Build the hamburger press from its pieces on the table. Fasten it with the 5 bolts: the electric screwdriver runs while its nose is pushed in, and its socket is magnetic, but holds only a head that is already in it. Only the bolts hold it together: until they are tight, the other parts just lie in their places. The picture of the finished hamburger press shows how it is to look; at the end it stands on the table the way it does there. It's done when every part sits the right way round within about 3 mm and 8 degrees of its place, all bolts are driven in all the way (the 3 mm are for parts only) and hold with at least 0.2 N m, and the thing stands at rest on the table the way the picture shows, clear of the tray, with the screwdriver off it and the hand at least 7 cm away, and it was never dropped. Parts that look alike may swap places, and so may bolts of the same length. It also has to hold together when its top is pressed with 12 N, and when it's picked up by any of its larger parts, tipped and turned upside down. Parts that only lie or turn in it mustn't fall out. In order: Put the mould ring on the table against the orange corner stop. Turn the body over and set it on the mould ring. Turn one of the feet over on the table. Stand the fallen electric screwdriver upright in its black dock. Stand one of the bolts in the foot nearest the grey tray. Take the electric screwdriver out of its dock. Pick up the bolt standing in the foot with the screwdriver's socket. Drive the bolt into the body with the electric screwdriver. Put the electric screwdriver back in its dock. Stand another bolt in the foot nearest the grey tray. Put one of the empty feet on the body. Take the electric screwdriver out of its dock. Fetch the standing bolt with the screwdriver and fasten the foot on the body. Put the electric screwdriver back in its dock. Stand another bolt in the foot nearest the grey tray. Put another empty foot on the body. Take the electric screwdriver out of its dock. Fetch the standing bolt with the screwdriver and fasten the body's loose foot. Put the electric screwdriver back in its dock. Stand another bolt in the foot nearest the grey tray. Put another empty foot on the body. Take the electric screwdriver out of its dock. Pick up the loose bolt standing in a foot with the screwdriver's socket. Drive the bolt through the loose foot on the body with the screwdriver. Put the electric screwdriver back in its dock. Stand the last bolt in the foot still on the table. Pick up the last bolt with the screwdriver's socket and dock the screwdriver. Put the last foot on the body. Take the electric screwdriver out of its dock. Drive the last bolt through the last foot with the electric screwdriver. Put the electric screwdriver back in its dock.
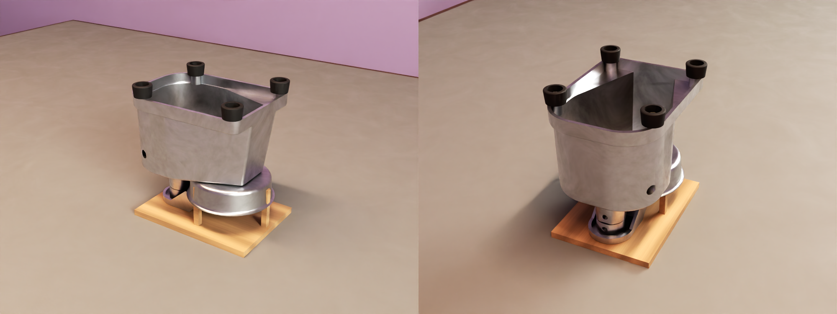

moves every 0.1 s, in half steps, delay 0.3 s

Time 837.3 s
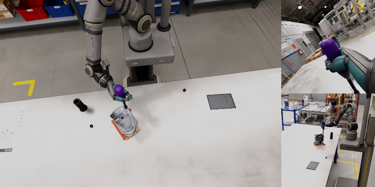C562 R483650325597520488489497401000t515548598i517556603m504539601e463581397

hold
hold
hold
R499506498
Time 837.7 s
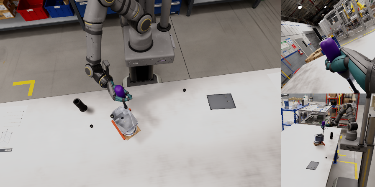C562 R483650325597520488489497401000t514548598i517556603m504539601e463581397

hold
hold
hold
Rt501521486
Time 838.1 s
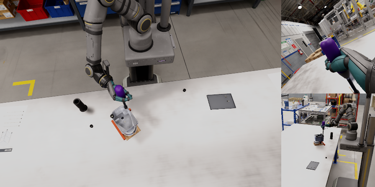C562 R483650325597520488489497401000t514548598i517555603m504539601e463581397

Ri500492498
hold
Rt501520487
R499506498
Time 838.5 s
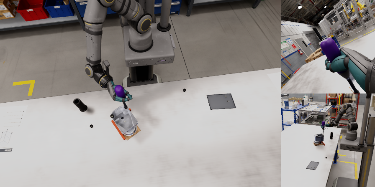C562 R483650325597520488489497401000t514548598i517555603m504539601e462581397

hold
hold
Re513500486
hold
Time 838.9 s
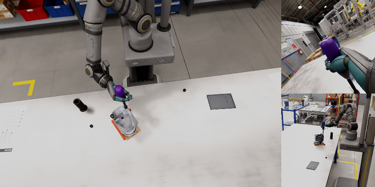C562 R483651325597520489489497401000t514548598i518555603m504539601e462581397

R499504494506500499500
R499504485515500499500t500520487
R495504473523500497500
R493506465528502494500
